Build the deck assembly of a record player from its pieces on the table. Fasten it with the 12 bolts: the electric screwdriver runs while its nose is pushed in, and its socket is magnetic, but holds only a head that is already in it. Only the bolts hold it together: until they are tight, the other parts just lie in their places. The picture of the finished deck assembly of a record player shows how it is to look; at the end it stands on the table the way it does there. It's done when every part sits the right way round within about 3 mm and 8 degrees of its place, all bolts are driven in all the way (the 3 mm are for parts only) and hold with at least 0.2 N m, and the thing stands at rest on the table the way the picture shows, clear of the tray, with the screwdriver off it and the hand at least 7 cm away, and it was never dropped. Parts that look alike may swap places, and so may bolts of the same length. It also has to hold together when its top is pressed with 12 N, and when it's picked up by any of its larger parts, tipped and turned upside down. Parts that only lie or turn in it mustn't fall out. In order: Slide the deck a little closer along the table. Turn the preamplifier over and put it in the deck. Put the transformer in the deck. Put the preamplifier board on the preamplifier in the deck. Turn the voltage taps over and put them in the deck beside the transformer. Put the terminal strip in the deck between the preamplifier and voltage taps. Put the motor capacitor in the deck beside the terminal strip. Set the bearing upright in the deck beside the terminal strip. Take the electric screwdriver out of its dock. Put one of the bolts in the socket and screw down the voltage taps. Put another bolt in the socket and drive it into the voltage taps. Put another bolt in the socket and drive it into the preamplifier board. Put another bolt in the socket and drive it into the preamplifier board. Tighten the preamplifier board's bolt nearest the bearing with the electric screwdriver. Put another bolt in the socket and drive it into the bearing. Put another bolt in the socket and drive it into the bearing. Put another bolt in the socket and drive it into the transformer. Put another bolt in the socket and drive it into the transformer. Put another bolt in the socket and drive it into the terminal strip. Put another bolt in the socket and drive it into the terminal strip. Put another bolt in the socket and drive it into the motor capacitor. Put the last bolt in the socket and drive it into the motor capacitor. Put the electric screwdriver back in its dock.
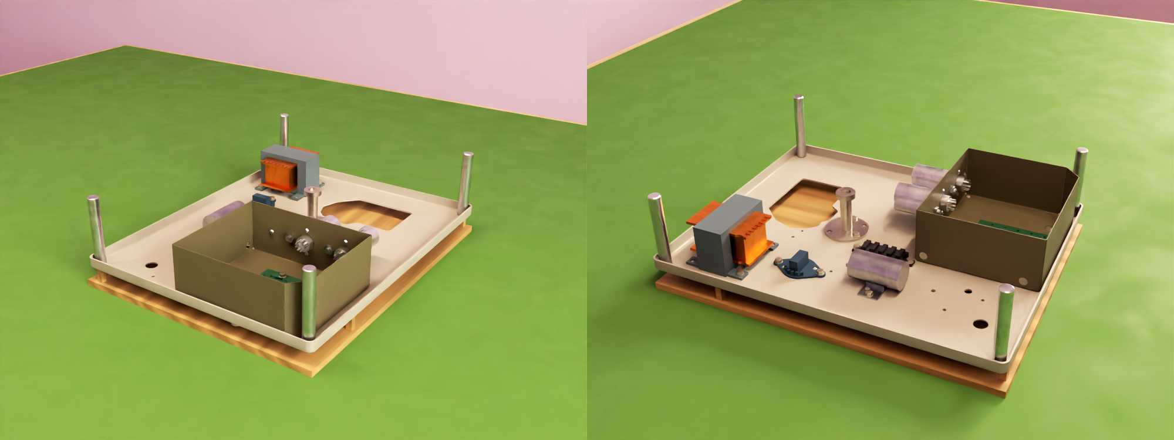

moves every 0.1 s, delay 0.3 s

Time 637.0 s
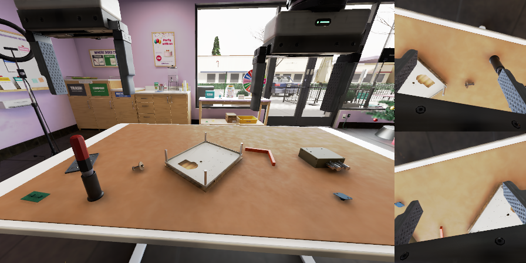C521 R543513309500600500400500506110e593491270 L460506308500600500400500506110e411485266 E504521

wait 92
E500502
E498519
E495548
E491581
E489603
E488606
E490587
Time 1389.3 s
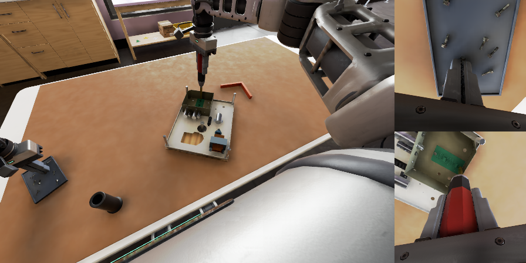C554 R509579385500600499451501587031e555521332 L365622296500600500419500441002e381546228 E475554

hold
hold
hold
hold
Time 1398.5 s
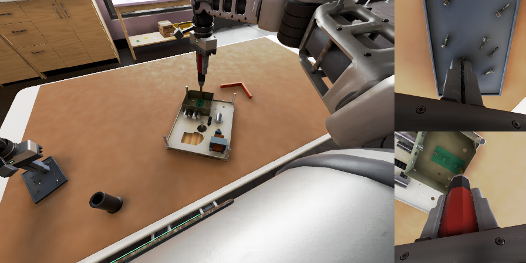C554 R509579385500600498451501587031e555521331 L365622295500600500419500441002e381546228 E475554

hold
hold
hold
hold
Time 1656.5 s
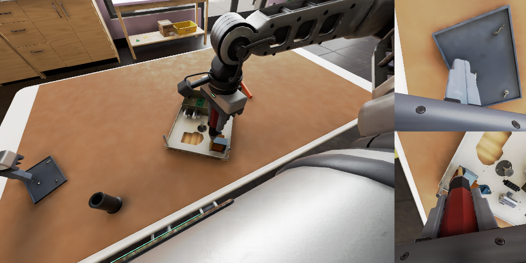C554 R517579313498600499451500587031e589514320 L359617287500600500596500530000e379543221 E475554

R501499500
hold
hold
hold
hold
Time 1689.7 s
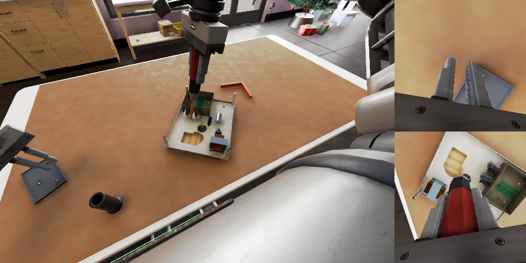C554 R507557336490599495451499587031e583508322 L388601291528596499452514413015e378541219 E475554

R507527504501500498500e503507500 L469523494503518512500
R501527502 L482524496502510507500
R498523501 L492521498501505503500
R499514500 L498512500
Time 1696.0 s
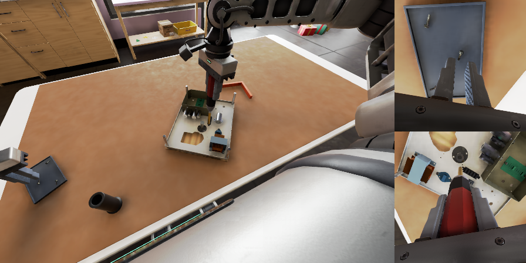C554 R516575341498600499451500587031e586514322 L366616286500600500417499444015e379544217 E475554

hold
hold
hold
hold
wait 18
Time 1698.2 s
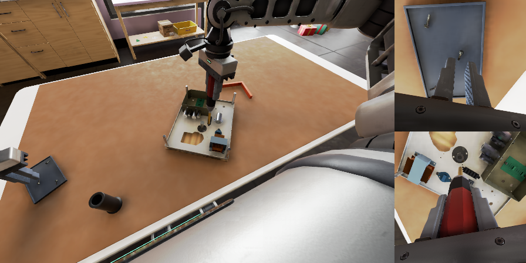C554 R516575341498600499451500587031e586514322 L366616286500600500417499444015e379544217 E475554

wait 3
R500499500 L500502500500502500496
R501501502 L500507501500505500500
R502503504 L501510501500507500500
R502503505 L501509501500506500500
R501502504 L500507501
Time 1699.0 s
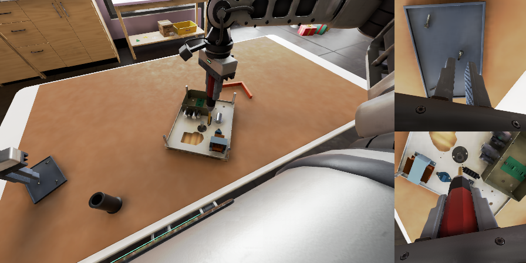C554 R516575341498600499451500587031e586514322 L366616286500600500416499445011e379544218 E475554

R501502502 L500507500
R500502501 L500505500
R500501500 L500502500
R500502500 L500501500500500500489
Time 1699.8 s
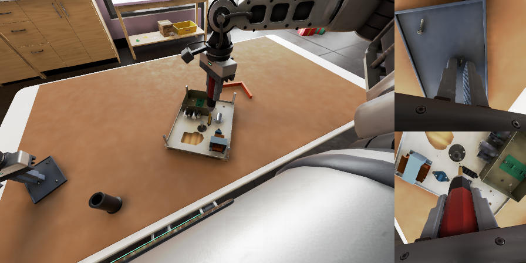C554 R517578343498600499451500587031e586515322 L366621287499600499413499451002e379546219 E475554

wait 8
L501500500
R500501500 L501496500
R500505500 L501489501e498492499
R500507500 L505484502500496498500
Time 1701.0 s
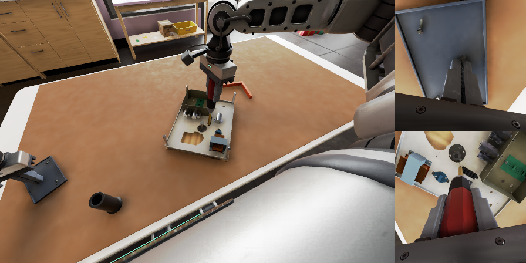C554 R517579343498600499451500587031e586516322 L366621286499600499413499451002e379546219 E475554

R500508500 L512484502499491495500
L524485504497485491500
L534485507497479487500
L541486508496476485500
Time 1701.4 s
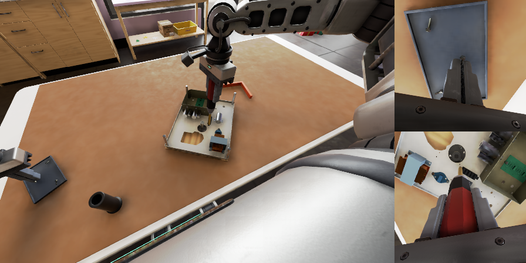C554 R517580343498600499451500587031e586516323 L370615287504600499418503443002e378543219 E475554

R501505500 L542485508496475484500
L543485508496475484500
R501506500 L542485509496475485500
R500506500 L541484509496475485500
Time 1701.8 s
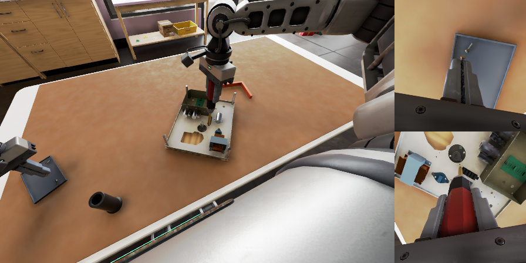C554 R517580343498600499451500587031e586516323 L385609290524597498440513421002e379543220 E475554

L540483510496474484500
L540483510495474484500
L539482511496474485500
L538483512496475485500
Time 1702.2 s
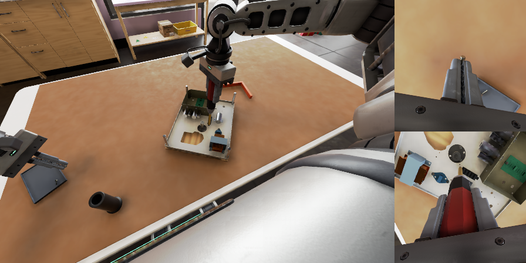C554 R517580343498600499451500587031e586516323 L404601294546588507482517403002e379544219 E475554

L537484511496475484500
R501506500 L536484511496475484500e499498491
R501507500 L535484511496476485500
L531486510497480488500
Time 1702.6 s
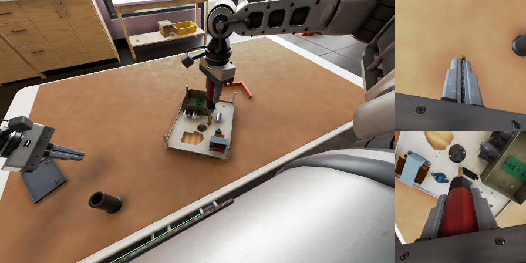C554 R517580343498600499451500587031e586516323 L419595298558579519517511402002e379545216 E475554

L523490508498485491500
L513495505499491495500
R501507501
hold
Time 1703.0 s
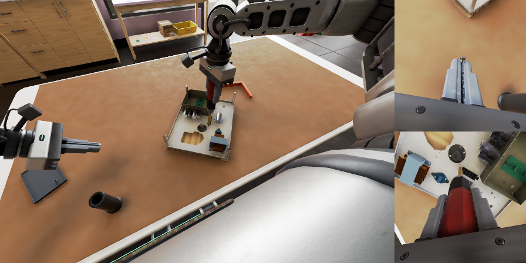C554 R517580343498600499450500587031e586516323 L432589301564569534546501411002e378544214 E475554

hold
R501507500
hold
R501507500
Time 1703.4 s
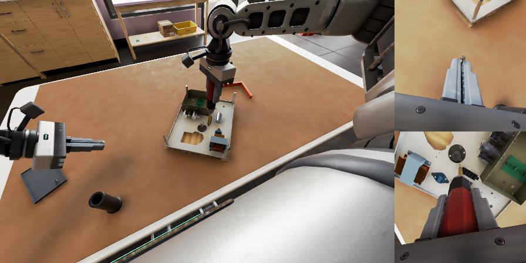C554 R517580343498600499450500587031e586516323 L433589302564568536549500413002e378544213 E475554

hold
R501508500
hold
hold
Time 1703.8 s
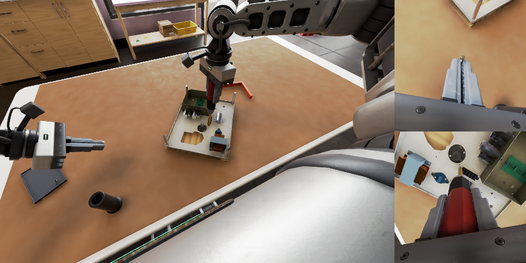C554 R517580343498600499450500587031e586516323 L433589302564568536549500413002e378544213 E475554

hold
hold
R502508500
hold
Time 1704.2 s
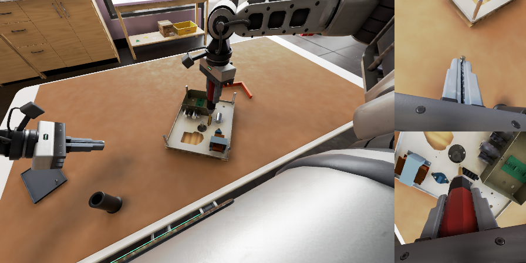C554 R517581343498600499450500587031e586517323 L433589302564568536549500413002e378544213 E475554

R501508500
hold
R500508500
hold
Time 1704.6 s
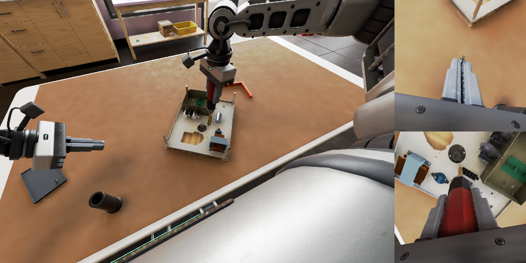C554 R517581343498600499450500587031e586517323 L433589302564568536549500413002e378544213 E475554

hold
R501508500
hold
R502508500
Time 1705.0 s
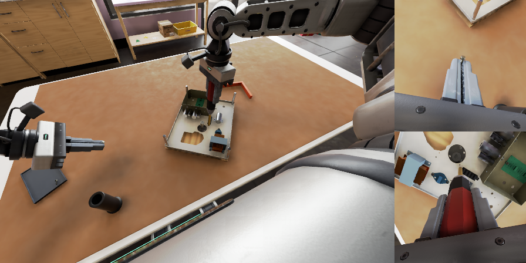C554 R517581343498600499450500587031e586517323 L433589302564568536549500413002e378544213 E475554

hold
hold
hold
hold
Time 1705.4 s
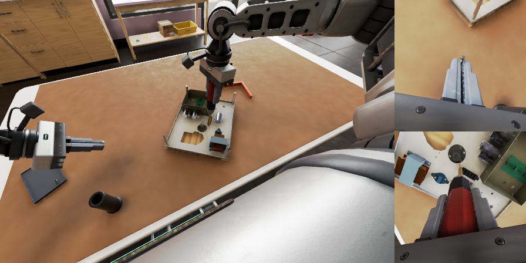C554 R517581343498600499450500587031e586517323 L433589302564568536549500413002e378544213 E475554

hold
hold
hold
hold
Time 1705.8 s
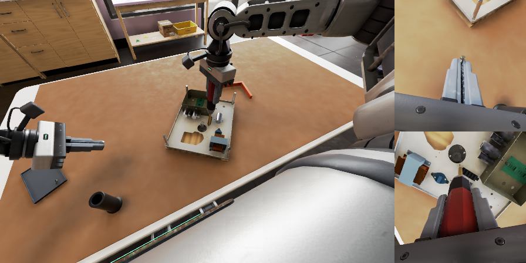C554 R517581343498600499450500587031e586517323 L433589302564568536549500413002e378544213 E475554

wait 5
R501503500
R501498500
R501493500
R502488500e501493499
R502476501
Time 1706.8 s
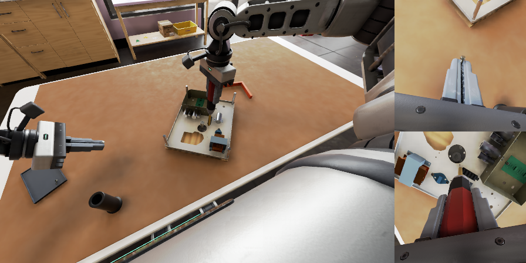C554 R517580343498600499450500587031e586516322 L433589302564568536549500413002e378544213 E475554

R501467501
R495464498499500501500
R487462494498500503500 L500500500
R475464489497500505500e487485501
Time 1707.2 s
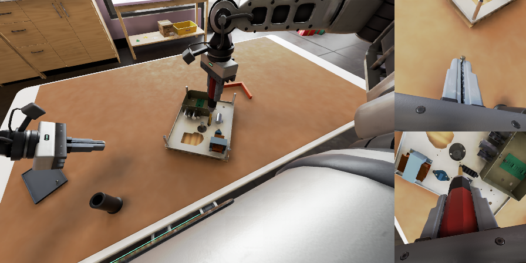C554 R518575343498600499451500587031e587514321 L433590302564568536549500413002e378544213 E475554

R466468484495500508500
R460476480494500511500
R457483477493500513500
R455490476492500514500e485499507
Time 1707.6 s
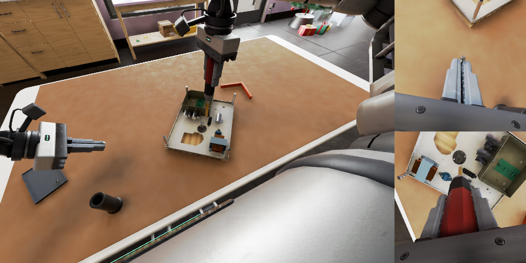C554 R510558340493600496451500587031e582507322 L433589302564568536549500413002e378544213 E475554

R453493476491500515500
R451495476491500515500
R450496477492500515500
R449496476492500514500e475505507
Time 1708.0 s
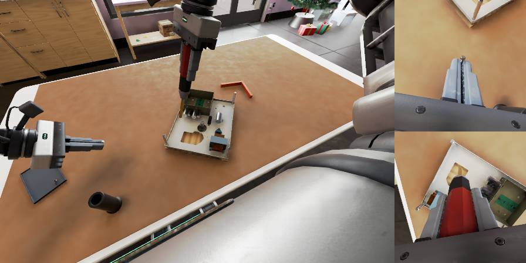C554 R492553330474595485451500587031e575508325 L433589302564568536549500413002e378544213 E475554

R450497475493500512500
R458502479495501509500
R468507485497501506500
R479511490499500504500
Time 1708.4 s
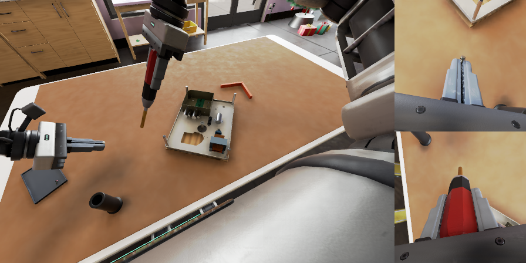C554 R470551320456586474450500587031e564510328 L433589302564568536549500413002e378544213 E475554

R485512492
R492509496500500501500
hold
R501500500
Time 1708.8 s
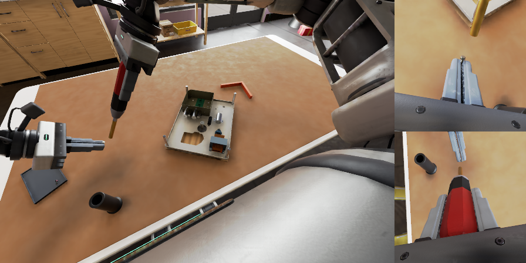C554 R457555314449581471451500587031e557513330 L433589302564568536549500413002e378544213 E475554

hold
hold
hold
hold
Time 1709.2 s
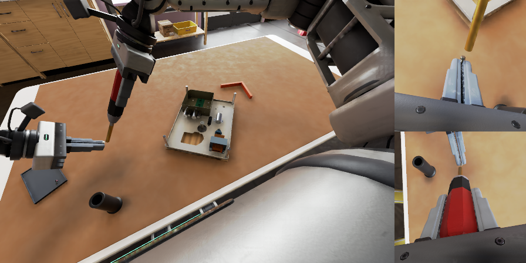C554 R456556313449581471451500587031e556513330 L433589302564568536549500413002e378544213 E475554

hold
hold
hold
hold
hold
R500499500
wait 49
L501500500
L503500500
L505501501
L505500501
L505500500
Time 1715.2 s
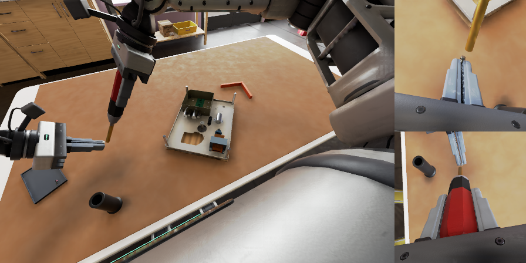C554 R456556313449581471451500587031e556513330 L433589302564568536549500413002e379544213 E475554

L503499500
L502499500
L501498500
L501497500
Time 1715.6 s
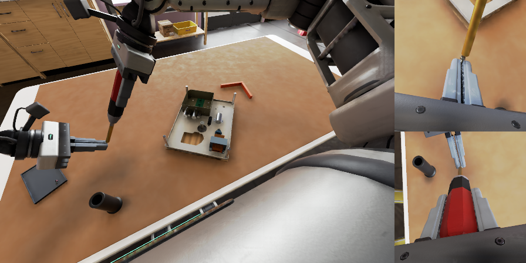C554 R456556313449581471451500587031e556513330 L435589302564568536549500413002e379545214 E475554

L502496501
L503495501
L504495501
L505494502
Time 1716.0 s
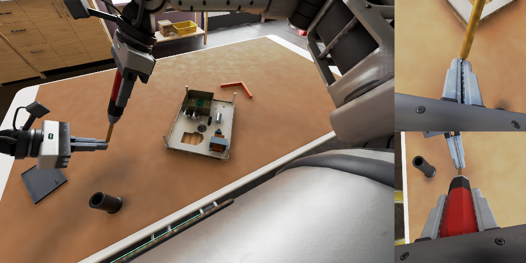C554 R456556314449581471451500587031e556513330 L436589302563569536549500413002e379544214 E475554

L505494502
L505494502
L504494501
hold
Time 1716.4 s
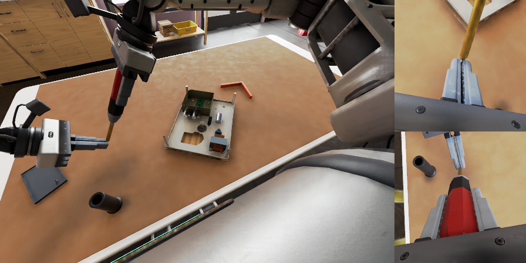C554 R457555314449581471451500587031e557513330 L436588302563569535549500413002e379544215 E475554

hold
hold
hold
hold
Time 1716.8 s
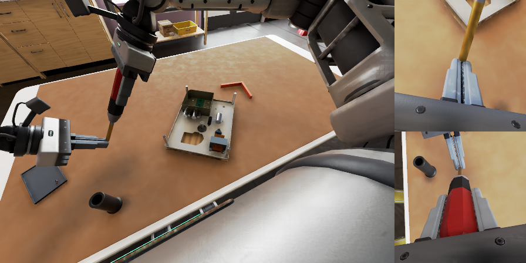C554 R457555314449581471451500587031e557513330 L437587302563569535549500413001e378544215 E475554

hold
hold
hold
hold
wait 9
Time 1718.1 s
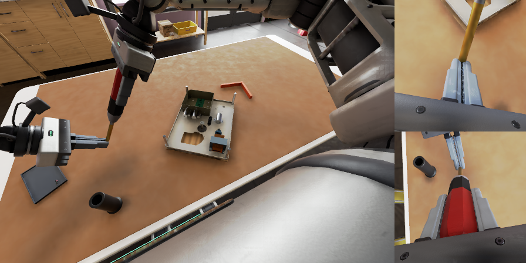C554 R457555314449581471451500587031e557513330 L437587302563569536549500413001e378544215 E475554

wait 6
L502497501501500499514
L502497501501500499510
hold
hold
hold
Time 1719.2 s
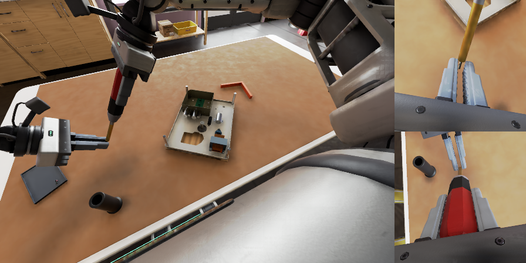C554 R456556314449581471451500587031e556513330 L437586303563568536549500413012e378544215 E475554

R504495503 L494496496499499500500
R510490507500500500500 L484492493497496500503
R521490514501500498500 L474498490492486502500
R532494521503500495500 L466511488485474503500
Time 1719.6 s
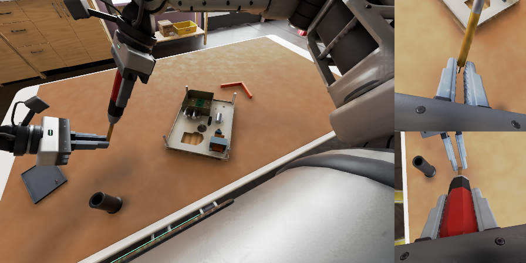C554 R457556314449581471451500587031e557513330 L436586302563568536550500413011e378543214 E475554

R540499527505500492500e524493495 L462520488481466503500
R544501529506500490500 L460523488479463504500
R546502530507500488500 L459523488479462504500
R548501531507500487500 L458523487479461504500
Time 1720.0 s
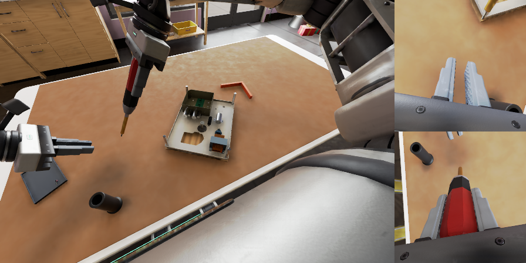C554 R469553322455586475451500587031e565511328 L423589298548578541575487435014e378539206 E475554

R548500531508500486500 L457523485478461504500
R547501530508500486500e515492493 L457522483478462504504
R547502530508500486500 L458521482479462504500
R549503530507500487500 L459520482479462504500
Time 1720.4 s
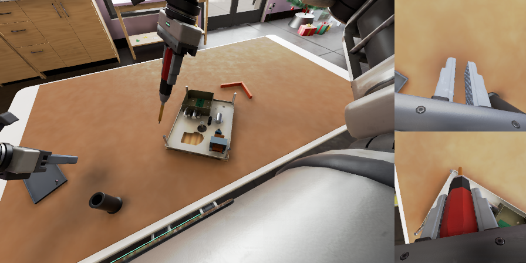C554 R489554335472595484450500587031e574509326 L405599292521592533598481491014e377538204 E475554

R549507531507500488500 L464522484481466504500
R548510531506500490500 L471524487484472503500
R537516525504500493500e514504495 L481525491489481502500e501505514
R524521517502500495500 L491523495494491502503
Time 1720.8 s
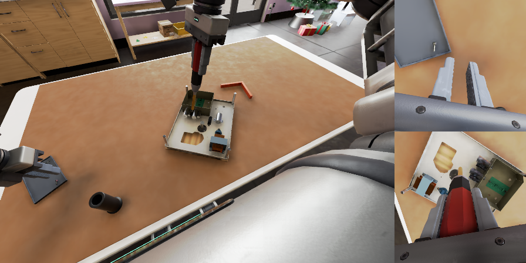C554 R510556347490599495450500587031e581508323 L388607285503599511588492547018e377539209 E475554

R513525510 L497515499498497501500
R506526504501500499500
R502526501 L501500500501500500494
R501524500
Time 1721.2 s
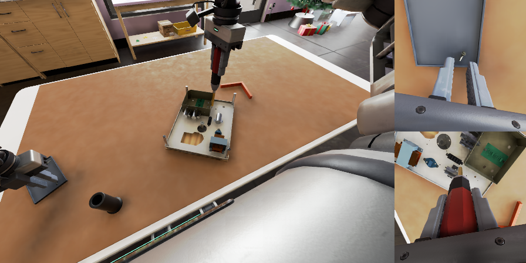C554 R521565355498600498450500587031e586512321 L383617283500600500578500563021e378542214 E475554

R501516499 L500500500
R500505499
hold
hold
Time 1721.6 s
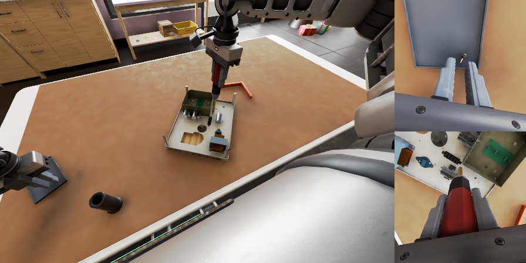C554 R522575355498600499450500587031e586515322 L383617283500600500578500563015e378542213 E475554

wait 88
R499500500 L500500501500500500493
R498501500 L500501504
R496503499 L500503506500500500493
R496503499 L500504507
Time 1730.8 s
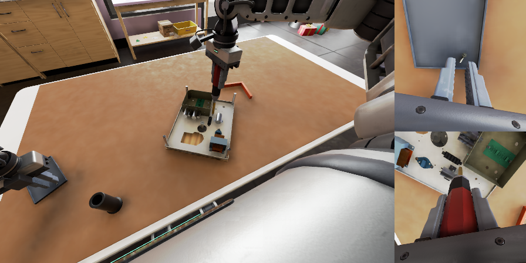C554 R522575355498600499450500587031e586515322 L383617283500600501578500563015e378542213 E475554

R496502499 L499505506
R498501499 L500505503
R499501499 L500505501
R500502500 L500503500
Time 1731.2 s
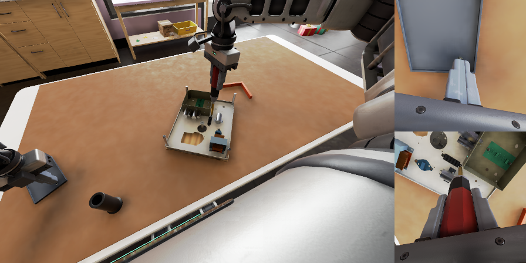C554 R520577355498600499450500587031e585516323 L383618285500600500578500563000e378543216 E475554

R500502501 L499502500
R500503500 L496501499
R500503499 L493501498
L491501498
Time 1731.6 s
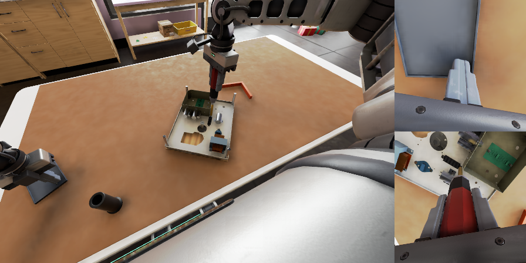C554 R520578355498600499450500587031e585516323 L383620286500600501578500563000e379544217 E475554

L491501498
R500499500 L491501498
L493501499
L496500499
